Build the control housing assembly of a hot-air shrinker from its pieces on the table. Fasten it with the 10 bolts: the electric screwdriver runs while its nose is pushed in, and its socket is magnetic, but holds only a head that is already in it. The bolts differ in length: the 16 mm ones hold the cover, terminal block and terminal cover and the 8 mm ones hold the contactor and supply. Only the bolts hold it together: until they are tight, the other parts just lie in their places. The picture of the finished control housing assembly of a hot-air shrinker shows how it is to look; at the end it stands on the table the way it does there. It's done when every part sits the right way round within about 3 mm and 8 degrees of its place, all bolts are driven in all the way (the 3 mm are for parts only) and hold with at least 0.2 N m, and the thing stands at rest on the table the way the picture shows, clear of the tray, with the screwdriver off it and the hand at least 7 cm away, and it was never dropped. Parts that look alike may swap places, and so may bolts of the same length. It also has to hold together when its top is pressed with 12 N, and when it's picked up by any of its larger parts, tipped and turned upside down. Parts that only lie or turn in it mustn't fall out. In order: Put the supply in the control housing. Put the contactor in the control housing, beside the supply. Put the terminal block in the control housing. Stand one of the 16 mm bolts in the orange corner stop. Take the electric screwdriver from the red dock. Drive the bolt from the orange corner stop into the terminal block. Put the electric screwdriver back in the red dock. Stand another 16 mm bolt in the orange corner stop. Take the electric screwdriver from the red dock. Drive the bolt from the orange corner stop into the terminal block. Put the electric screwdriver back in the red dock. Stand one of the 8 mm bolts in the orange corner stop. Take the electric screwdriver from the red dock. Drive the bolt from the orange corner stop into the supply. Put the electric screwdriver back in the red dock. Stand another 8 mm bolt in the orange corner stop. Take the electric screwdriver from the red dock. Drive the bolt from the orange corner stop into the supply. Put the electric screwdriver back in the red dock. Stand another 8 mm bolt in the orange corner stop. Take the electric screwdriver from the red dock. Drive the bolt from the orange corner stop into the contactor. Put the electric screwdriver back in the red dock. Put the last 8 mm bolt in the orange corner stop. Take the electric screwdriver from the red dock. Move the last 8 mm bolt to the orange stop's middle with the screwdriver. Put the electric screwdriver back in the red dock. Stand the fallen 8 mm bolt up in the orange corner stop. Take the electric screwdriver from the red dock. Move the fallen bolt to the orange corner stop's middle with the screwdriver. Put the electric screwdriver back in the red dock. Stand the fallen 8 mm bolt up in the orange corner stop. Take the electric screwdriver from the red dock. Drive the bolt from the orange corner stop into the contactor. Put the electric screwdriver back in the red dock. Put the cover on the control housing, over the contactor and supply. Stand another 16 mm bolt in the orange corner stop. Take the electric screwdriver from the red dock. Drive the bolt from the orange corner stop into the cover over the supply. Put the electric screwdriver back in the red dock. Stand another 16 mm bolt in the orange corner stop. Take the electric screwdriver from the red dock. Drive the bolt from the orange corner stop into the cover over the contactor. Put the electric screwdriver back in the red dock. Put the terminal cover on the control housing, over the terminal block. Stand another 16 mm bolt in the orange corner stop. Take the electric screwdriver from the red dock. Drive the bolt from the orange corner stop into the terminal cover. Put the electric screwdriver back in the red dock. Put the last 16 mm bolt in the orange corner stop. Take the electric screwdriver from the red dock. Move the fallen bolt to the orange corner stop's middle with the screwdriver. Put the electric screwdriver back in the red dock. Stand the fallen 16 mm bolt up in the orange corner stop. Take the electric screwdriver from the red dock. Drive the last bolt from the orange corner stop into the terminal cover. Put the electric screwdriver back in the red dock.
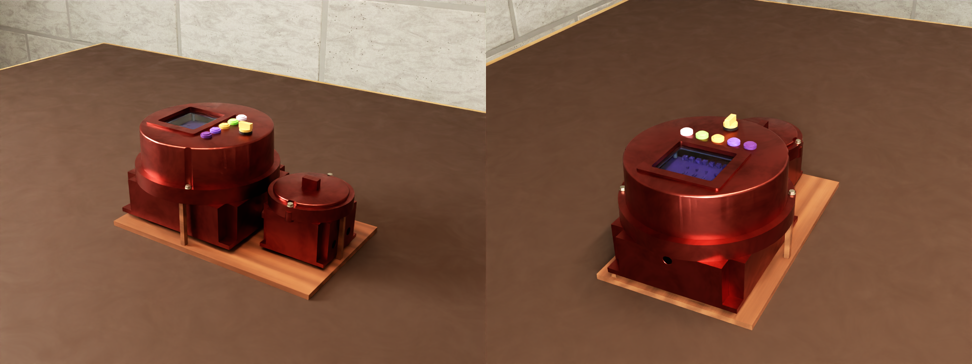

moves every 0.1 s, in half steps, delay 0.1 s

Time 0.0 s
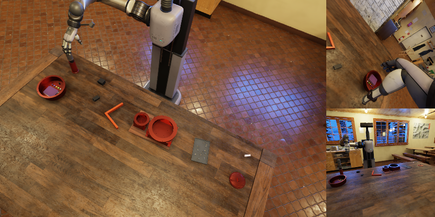C558 R401710467500600500452500412081t513490603i518589604m503590605r489590602e420685560

R502498499
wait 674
Ri499500500m500492500r500497501
Ri497500500m500471494r500480499
Ri496500500m501453476r501451484
Ri496500500m502458464r502449462
Rm502476467r502467457
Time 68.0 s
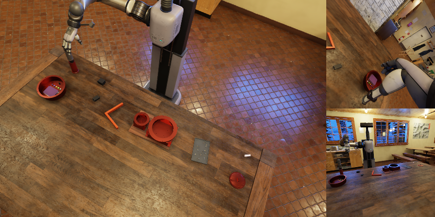C558 R401710467500600500452500412072t513490603i515589604m503560599r489566601e420685560

hold
Rm500498493r501499490
Rm500500495r500500495
hold
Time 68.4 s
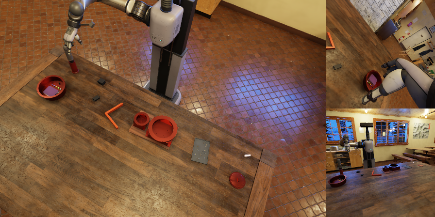C558 R401710467500600500452500412060t513489603i513588604m505536566r492533559e420685560

hold
hold
R503502498t500501500i500501500
R507512496500502500500
R513526490500504500500t500504501i500497501
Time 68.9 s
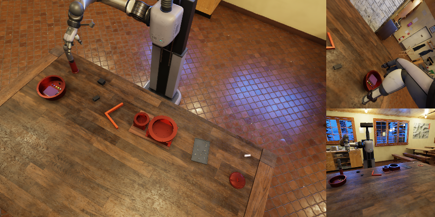C558 R401710467500600500452500412060t513490603i513588604m505537562r491534556e420685560

R518546479500506500500t500507502i500496501r500500499
R524564471500508500500t500514503i500489503m500500498r500500498
R529582463500512500500t500526502i500477503m500500497r500500497
R535594457500514500500t501524500i501478502
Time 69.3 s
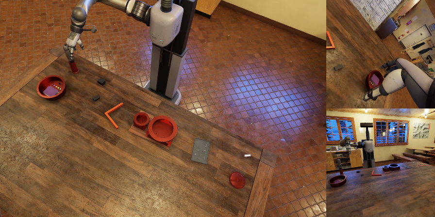C558 R403717464500600500449500414051t513497605i513583606m505537562r491534555e420685558

R535600455500514500500t501527497i501474499m500500497r500500498
R537604453500514500500t501516497i501484498m500500497r500500498
R537606453498514501500t499501499i499497498m500500502r500500503
R536606452498514501500t499486500i499512498m500500502
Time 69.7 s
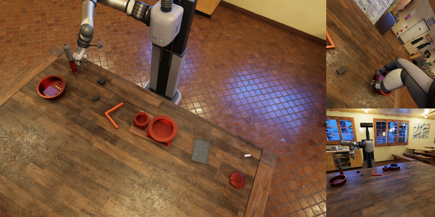C558 R409735456501600501442501419006t514527604i514554607m505537558r491534552e418682550

R536604452498514501500t499481500i499518499m500501503
R535602450500514500500t500485500m500500502e500512406
R536602452500514500500t500492500
R534598453500514500500
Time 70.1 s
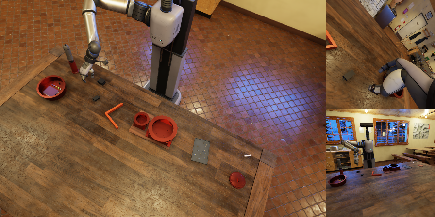C558 R415754448500600500435500424029t513511604i513568605m505537561r491534556e417681534

R530588460498512501500m500500501
R523576472498508501500
R513560487
R505544497
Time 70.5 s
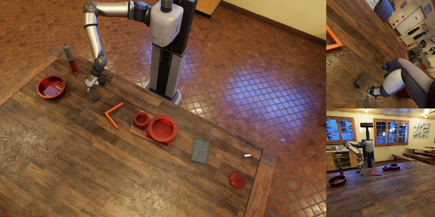C558 R419771440500600501429500429033t513508604i513570605m505537562r491534556e419687518

R503524501
hold
hold
hold
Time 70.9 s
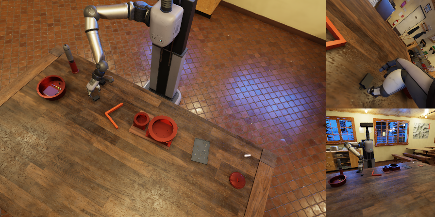C558 R420777439500600500429500430033t513508604i513570605m505537562r491534556e420689516

hold
R501498502
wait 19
R503506501
R504518500
R504532500
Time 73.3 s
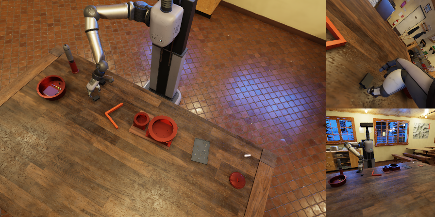C558 R420777440500600500429500430033t513508604i513570605m505537562r491534556e420690516

R503540498e504528488
R503540498
R503534498
R503518498
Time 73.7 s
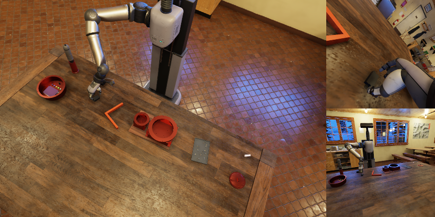C558 R420784439500600500429500430033t513508604i513570605m505537562r491534556e420694513

hold
R503502501
hold
hold
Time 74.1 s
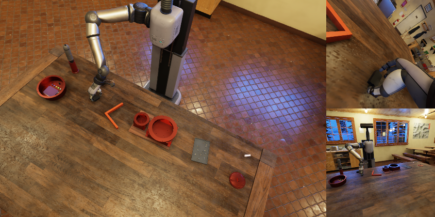C558 R420786439500600500429500430033t513508604i513570605m505537562r491534556e421695512

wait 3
R500500500
R498502501
R498502501
R500502500
R500500500
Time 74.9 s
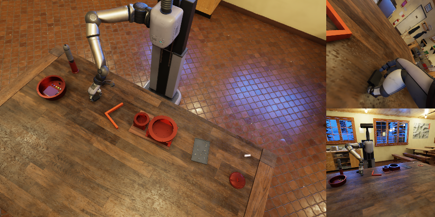C558 R420787439500600500429500430033t513508604i513570605m505537562r491534556e421696512

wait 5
Rt500501500i500499500
hold
Rt500502500i500498500
Rt500505500i500495500m500500499r500500499
Rt500507500i500493500m500500497r500500498
Rt500509499i500491499r500500497
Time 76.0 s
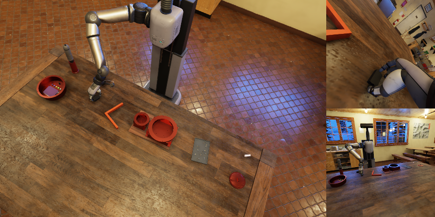C558 R420787439500600500429500430030t513510605i513568605m505537562r491534556e421696512

Rm500500497
Rt500498500i500503500m500500502r500500502
Rt500498501i500503501
Ri500503501
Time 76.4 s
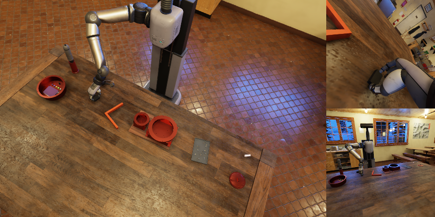C558 R420787439500600500429500430022t513515604i513563605m505537559r491534553e421696512

Ri500501500
Rt500506499i500494499r500500499
Rt501508499i501492499m500500497r500500497
Rt501509498i501491499
Rt501508499i501492499
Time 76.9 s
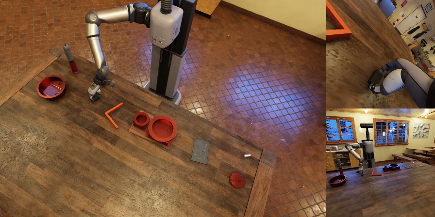C558 R420787439500600500429500430021t513516605i513563605m505537561r491534555e421696512

Rt500509499m500500497r500500498
Ri501492499r500500498
Rm500500497r500500498
Rm500500497r500500498
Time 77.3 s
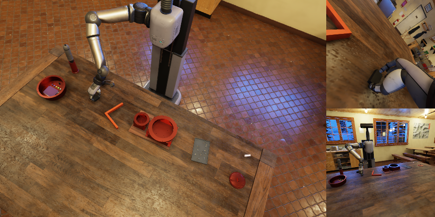C558 R420787439500600500429500430020t513517605i513562605m505537557r491534551e421696512

Rr500500498
Rm500500498r500501498
Rm500501498r500501498
Rt501508498
Rr500501499
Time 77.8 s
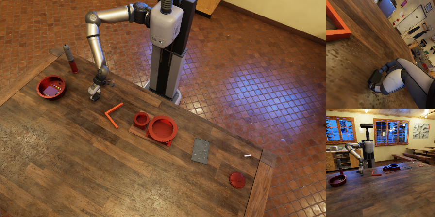C558 R420787439500600500429500430020t513517605i513562605m505538554r491535548e421696512

R502490499r500501499
R502482499
R502472499r500501499
R502468499
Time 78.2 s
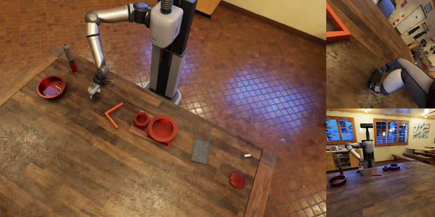C558 R420785439500600500429500430020t513517604i513562605m505538553r491536547e421695512

R500468500
R500472500
R501482502
hold
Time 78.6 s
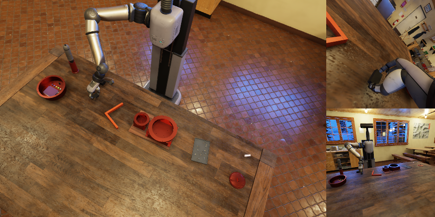C558 R419780439500600500429500430020t513517604i513562605m505538553r491536547e420692514

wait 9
Rt501507499
hold
hold
Rt501508499
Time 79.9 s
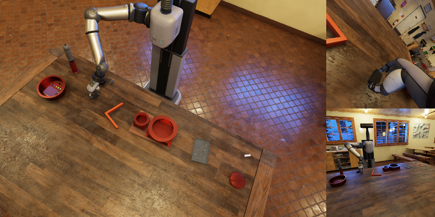C558 R419780439500600500429500430020t513517604i513562605m505538553r491536547e420691514

hold
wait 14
R503488501
R503474501
R501462502
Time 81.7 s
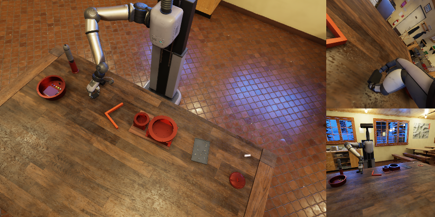C558 R420779439500600500429500430020t513517604i513562605m505538553r491536547e420691514

R501458502
R501466502
R503480501
hold
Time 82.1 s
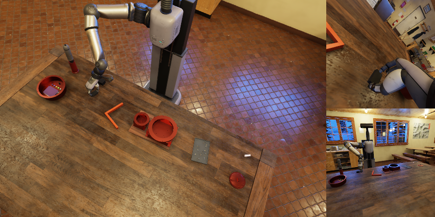C558 R419773439500600500429500430020t513517604i513562605m505538553r491536547e420688517

hold
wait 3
B500502500
B502511500
B504524500
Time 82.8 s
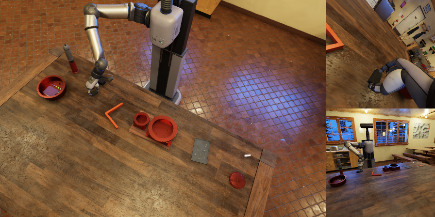C558 R420772439500600500429500430020t513517604i513562605m505538553r491536547e420687517

B507538500
B508549501
B509556501
B510558500
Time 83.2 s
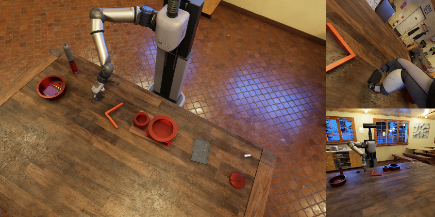C558 R432772430500600500429500430020t513517604i513562605m505538553r491536547e432687507

B510557500
B509552500
B507544501
Ri500491498 B505532501
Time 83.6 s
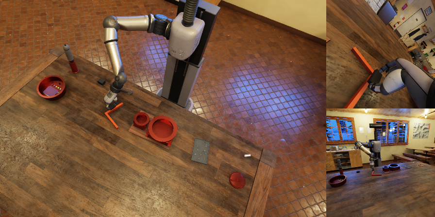C558 R452772414500600500429500430020t513517604i513562605m505538553r491536547e451687492

B503518500
hold
Ri501492499
hold
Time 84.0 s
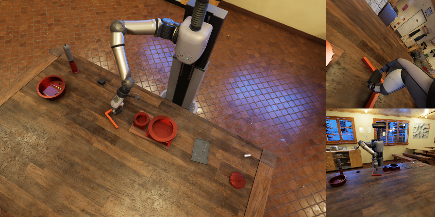C558 R459772408500600500429500430020t513517605i512562605m505538553r491536547e459687486

hold
hold
Rt500508499
hold
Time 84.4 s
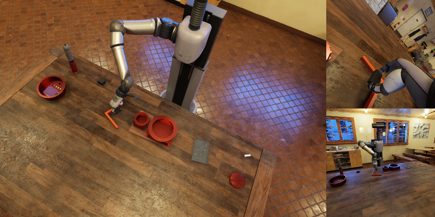C558 R459772408500600500429500429021t513517605i512562605m505538553r491536547e459687486

hold
hold
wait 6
R504498500
R512492497500498500500
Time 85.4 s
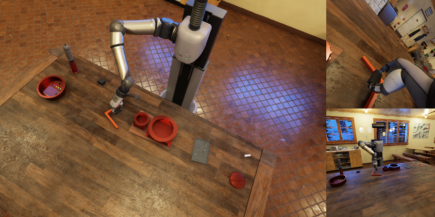C558 R459772408500600500429500429021t513517605i513562605m505538553r491536547e459687486

R525484491500496500500
R544474484500494500500t500508499
R563466480498490501500
R583460474498488501500
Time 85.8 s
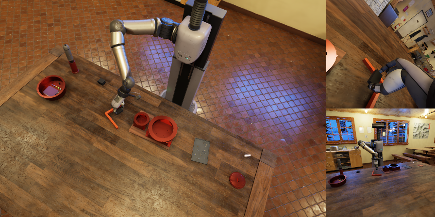C558 R462770407500600500430500428021t513517605i513562605m505538553r491536547e459686485

R595458471501486502500
R605460465501484502500e527480453
R609466463500482500500
R611472462498482501500
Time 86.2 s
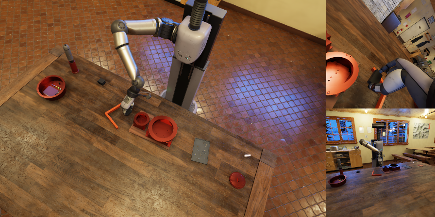C558 R478763401499600500437499423021t513517605i513562605m505538553r491536547e463681478

R612476464498482501500
R612480464498482501500e544492438
R612482461500482500500
R611490462500484500500t499508498
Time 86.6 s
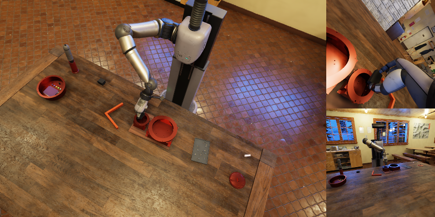C558 R497759394498600499446498416021t513517605i513562605m505538553r491536547e470679467

R604498463498484501500
R588510471498486501500
R567520479500488500500t501508499e535522462
R538530488
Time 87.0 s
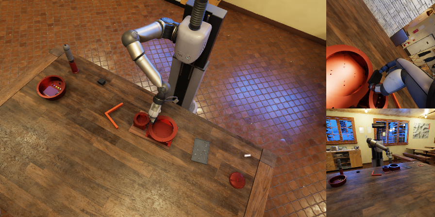C558 R515758387498600499454498411020t512517604i513562605m505538553r491536547e479679456

R516532495
R504522500
R503510501
hold
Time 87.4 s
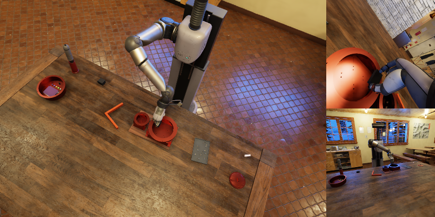C558 R520764385498600499457498410020t512517604i513562605m505538553r491536547e482683452

hold
R501498502498500501500
hold
hold
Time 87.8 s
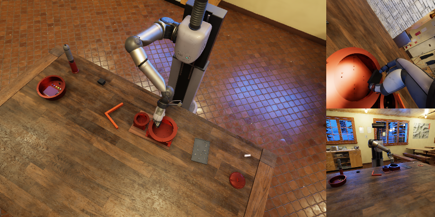C558 R520764385498600498457498410020t512517604i513562605m505538553r491536547e482684452

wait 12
Rt501508499
hold
hold
hold
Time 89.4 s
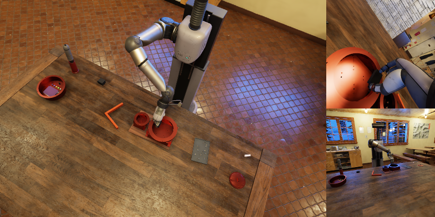C558 R520764385498600498457497410020t513517605i513562605m505538553r491536547e482684452

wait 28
R503502501
R508512497
R510522496501500497500
R508534497
R504540500
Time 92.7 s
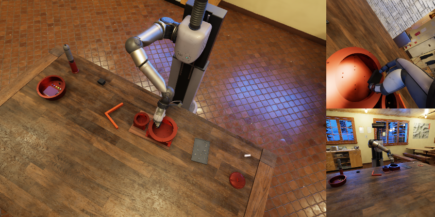C558 R521766385498600498457498410020t513517605i513562605m505538553r491536547e483685452

R501544502
R501544502
R500544500
R503542501
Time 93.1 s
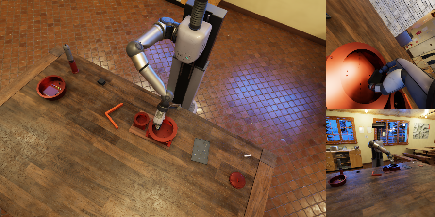C558 R521774385499600499457498410020t513517605i513562605m505538553r491536547e484690450

R502538499
R501532502
R500518500
hold
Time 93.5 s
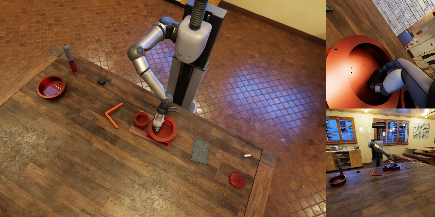C558 R521781385499600499457498410020t513517605i513562605m505538553r491536547e485694449

R503500501
hold
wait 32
R500500500501498502500
R499502498
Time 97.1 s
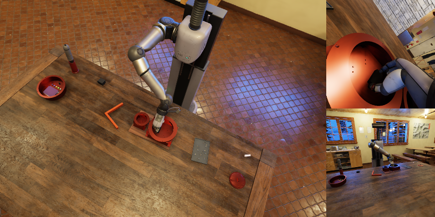C558 R521782385499600498457498410020t513517605i513562605m505538553r491536547e486695448

R499504498499498503500
R500506500499498503500e498510501
R503506501
R503506501
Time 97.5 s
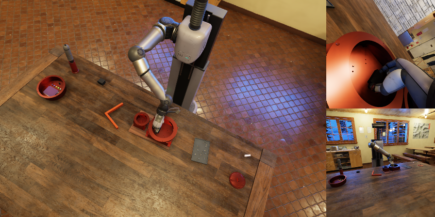C558 R521783385498600499458498409020t513517605i513562605m505538553r491536547e486695448

R501498502
hold
hold
hold
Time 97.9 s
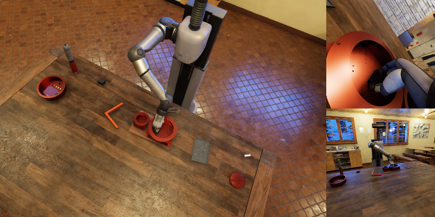C558 R521783385498600499459498409020t513517605i513561605m505538553r491536547e486696448

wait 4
R503500501
R503502501
hold
R502504499
R502504499
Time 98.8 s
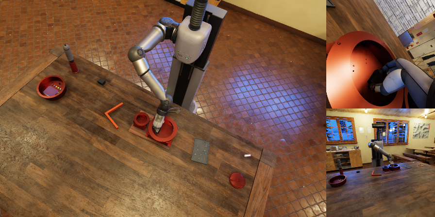C558 R521783385498600499459498409020t513517605i513561605m505538553r491536547e486696448

R502504499
Rt500510498i501492499
R500498500t500509498
Ri501493499
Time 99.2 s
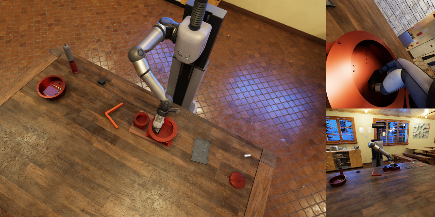C558 R521783385498600499459498409016t513519604i513558605m505538553r491536547e486696448

hold
hold
hold
hold
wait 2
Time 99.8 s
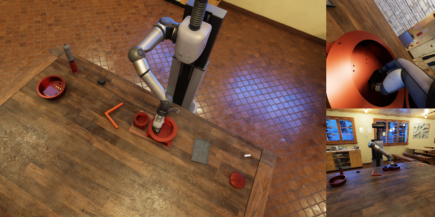C558 R521783385498600499459498409016t513519604i513558605m505538553r491536547e486696448

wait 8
Rt501509498
hold
hold
hold
hold
hold
hold
Rt501508499
hold
hold
hold
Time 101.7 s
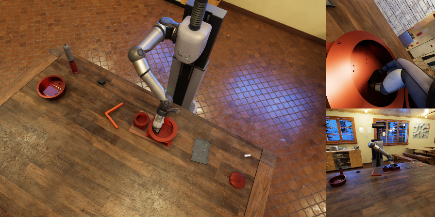C558 R521783385498600499459498409016t513519605i513558605m505538553r491536547e486696448

hold
Rt500509498
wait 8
Rt500506499i500495499
Rt500502500i500499500
Rt500499500i500501500
Rt500498500i500502500
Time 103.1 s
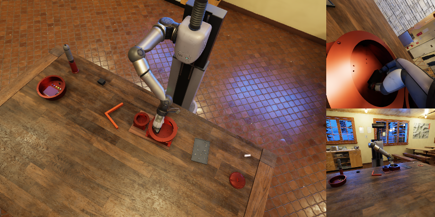C558 R521783385498600499459498409017t513519605i513558605m505538553r491536547e486696448

Rt500497500i500504500
Rt500497500i500504500
Rt500497500
Rm500500501r500499501
